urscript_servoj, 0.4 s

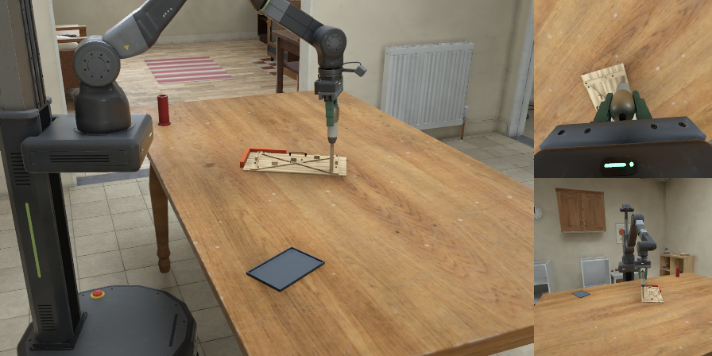R joints -12 58 64 -2 55 33, 693 59 932, 7 -1 -100, -35 -94 -1, 34. Torso joints 537. Base. Camera 452 -1508 1420, 3 92 -39, 100 -3 0
servoj([-0.2050, 1.0147, 1.1149, -0.0341, 0.9597, 0.5820])
rq_move(176)
set_torso([0.537])
set_base([0.000, 0.000, 0.0000])

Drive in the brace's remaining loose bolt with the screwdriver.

servoj([-0.2067, 1.0232, 1.1148, -0.0362, 0.9526, 0.5860])
rq_move(252)
set_base([0.000, 0.000, -0.0002])
